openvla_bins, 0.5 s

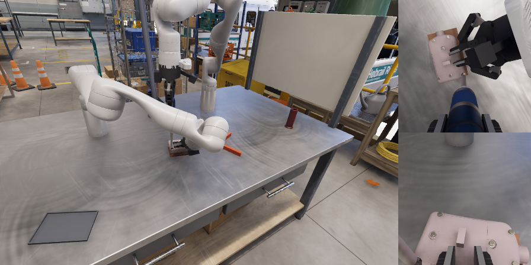R -66 47 870, -36 13 92, 91 -18 38, 19. L -109 -111 765, -6 86 51, 3 51 -86, 33. Camera 554, 6 -86 -52

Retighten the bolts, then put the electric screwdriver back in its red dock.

128 128 128 128 128 128 55 124 104 156 128 128 128 60
